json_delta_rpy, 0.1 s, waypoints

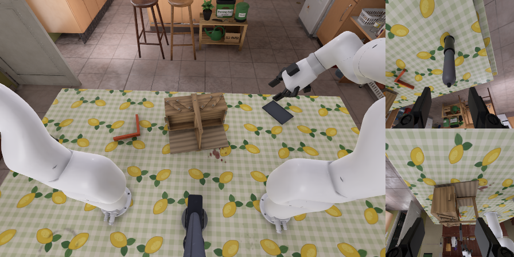R 480 -326 254, 0 57 -82, -100 -1 0, 75. L 294 741 286, 28 -14 -95, 47 88 1, 56. Camera -89 3 796, 55 2 -83, 4 -100 0

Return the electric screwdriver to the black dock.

{"right": {"position": {"x": -0.2, "y": 0.0, "z": 0.1}}, "left": {"position": {"x": -3.4, "y": 2.0, "z": 12.0}, "rotation": {"roll": -0.6, "pitch": -0.1, "yaw": -0.5}}}
